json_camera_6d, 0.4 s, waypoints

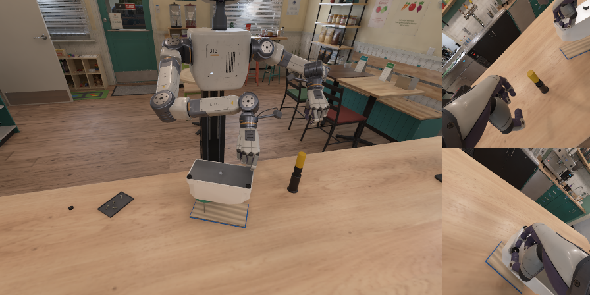R 105 68 784, -3 84 54, -2 54 -84, 5, tips 18 32 106, 18 60 108, 7 44 64, -10 42 57, -22 41 52. L 377 -105 938, -2 84 54, -7 -54 84, 18, tips 17 -24 107, 17 -70 108, 6 -43 74, -10 -40 66, -21 -39 59. Base. Camera 687, 2 -84 -55
{"right": {"position": [0.105, 0.068, 0.784], "rotation": [0.999, 0.034, 0.000, -0.018, 0.543, -0.840], "gripper": 0.005, "thumb": [0.018, 0.032, 0.106], "index": [0.018, 0.060, 0.108], "middle": [0.007, 0.044, 0.064], "ring": [-0.010, 0.042, 0.057], "little": [-0.022, 0.041, 0.052]}, "left": {"position": [0.377, -0.105, 0.938], "rotation": [-0.997, 0.018, -0.073, -0.071, -0.540, 0.839], "gripper": 0.018, "thumb": [0.017, -0.024, 0.107], "index": [0.017, -0.070, 0.108], "middle": [0.006, -0.043, 0.074], "ring": [-0.010, -0.040, 0.066], "little": [-0.021, -0.039, 0.059]}, "base": [0.000, 0.000, 0.000]}

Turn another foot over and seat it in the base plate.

{"right": {"position": [0.105, 0.071, 0.786], "rotation": [0.999, 0.032, -0.002, -0.019, 0.542, -0.840], "gripper": 0.000, "thumb": [0.017, 0.034, 0.105], "index": [0.019, 0.054, 0.106], "middle": [0.007, 0.044, 0.064], "ring": [-0.011, 0.042, 0.058], "little": [-0.021, 0.041, 0.052]}, "left": {"position": [0.377, -0.105, 0.938], "rotation": [-0.997, 0.021, -0.068, -0.069, -0.540, 0.839], "gripper": 0.018, "thumb": [0.017, -0.024, 0.107], "index": [0.017, -0.070, 0.108], "middle": [0.006, -0.043, 0.074], "ring": [-0.010, -0.040, 0.066], "little": [-0.021, -0.039, 0.059]}, "base": [0.000, 0.000, 0.000]}
